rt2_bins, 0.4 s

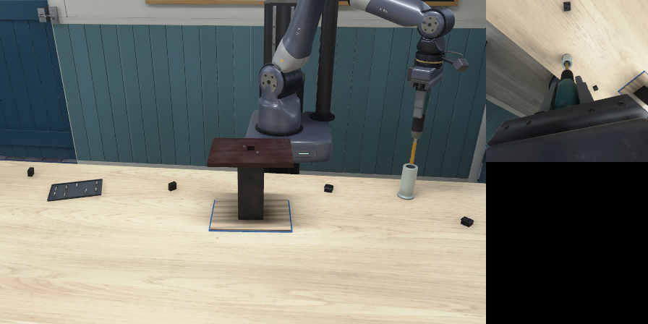R 334 382 257, 0 0 -100, 86 -50 0, 35. Base. Camera 1507 50 649, -90 -11 -43, -11 99 -1

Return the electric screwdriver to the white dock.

0 128 128 119 128 128 128 255 128 128 128
